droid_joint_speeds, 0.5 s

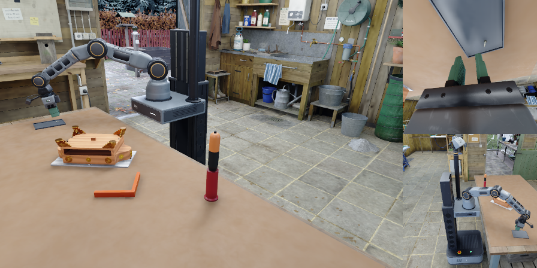R joints 32 64 60 -1 67 -12, 533 -297 66, -18 9 -98, -33 -94 -3, 24. Torso joints 500. Base. Camera 927 1250 549, -65 -66 -39, -72 69 3

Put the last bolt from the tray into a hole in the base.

[0.09, 0.14, -0.07, -0.04, -0.05, 0.07, 0.77, 0.000, 0.000, 0.000, 0.000]
